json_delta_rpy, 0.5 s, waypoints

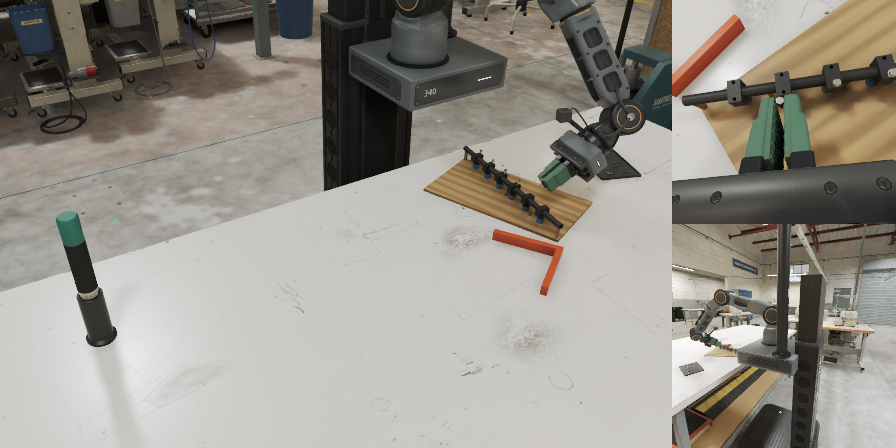R 565 -35 69, -13 -80 -59, -99 15 2, 6. Base. Camera 1317 -970 732, -71 41 -57, 50 86 -1

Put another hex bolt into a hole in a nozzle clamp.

{"arm": {"position": {"x": -2.6, "y": -13.6, "z": -8.3}, "rotation": {"roll": 0.5, "pitch": 1.8, "yaw": 0.0}, "grip": 0.00}}
